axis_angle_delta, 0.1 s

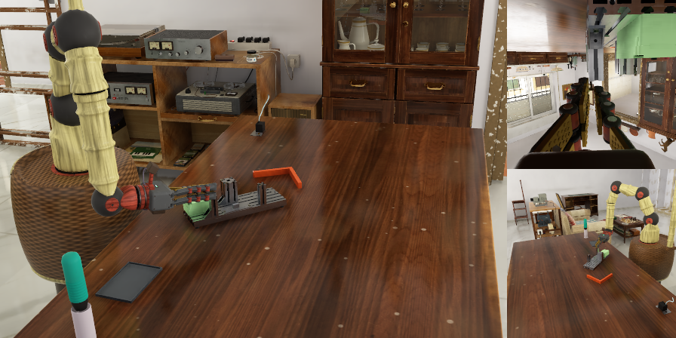R 492 -95 108, 70 70 -15, -71 70 -1, 6. Base. Camera 1090 -1492 809, -29 87 -39, 95 30 -4

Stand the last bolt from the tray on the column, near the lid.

position: -0.1 0.0 -0.5; rotation: -0.55 -0.49 -0.68 0.1; gripper: 0.6
base: 0.0 0.0 0.0
